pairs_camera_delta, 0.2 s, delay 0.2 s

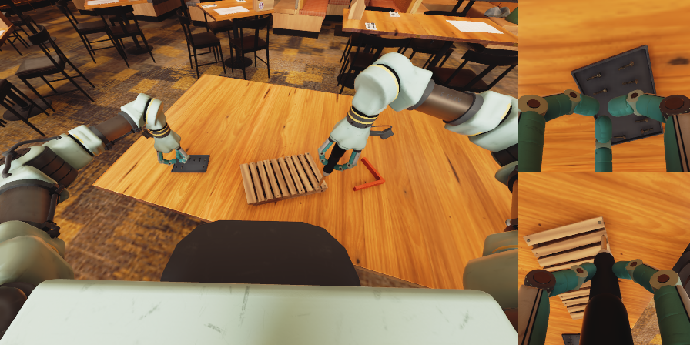R 225 -34 522, -5 58 81, -52 68 -52, 22, tips 0 -18 146, 17 10 146, -18 10 147. L -331 -49 712, 0 59 81, -17 -80 58, 12, tips 0 14 132, 12 -7 133, -12 -7 132. Base. Camera 593, 0 -58 -81

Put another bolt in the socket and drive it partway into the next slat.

R: position x=+0 y=+3 z=+5 rotation rx=+0.1 ry=+0.0 rz=+0.0 grip=-15 thumb thumb_x=+0 thumb_y=+18 thumb_z=-10 index index_x=-27 index_y=-14 index_z=-18 middle middle_x=+29 middle_y=-14 middle_z=-19 | L: position x=+0 y=+0 z=+0 thumb thumb_x=+0 thumb_y=+0 thumb_z=+0 index index_x=+0 index_y=+0 index_z=+0 middle middle_x=+0 middle_y=+1 middle_z=+0 | base forward=+0 left=+0 turn_left=+0.0
